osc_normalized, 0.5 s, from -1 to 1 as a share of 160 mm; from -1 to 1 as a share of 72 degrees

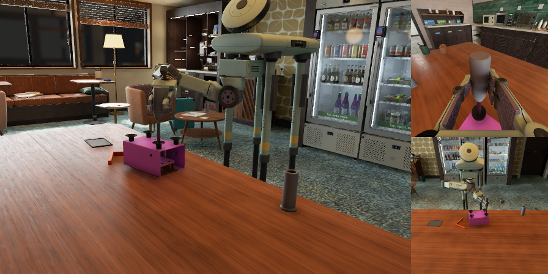R 766 220 263, 64 69 -33, 73 -68 0, 31. Base. Camera 1324 1181 419, -61 -76 -24, -78 62 2

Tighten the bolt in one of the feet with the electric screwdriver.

[-0.004, 0.000, -0.006, 0.000, 0.000, 0.000, 1.00, 0.000, 0.000, 0.000]
